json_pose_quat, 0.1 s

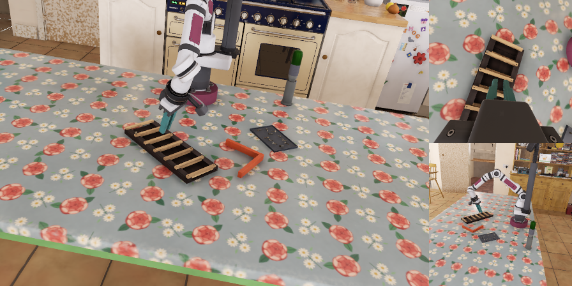R 393 -25 67, -32 -25 -91, -88 43 19, 12. Camera 1395 191 644, -86 -6 -51, -13 98 12
{"arm": {"position": [0.393, -0.025, 0.067], "rotation": [0.208, 0.534, -0.819, 0.017], "gripper": 0.012}}

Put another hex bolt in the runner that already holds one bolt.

{"arm": {"position": [0.386, 0.022, 0.063], "rotation": [0.164, 0.604, -0.777, -0.059]}}
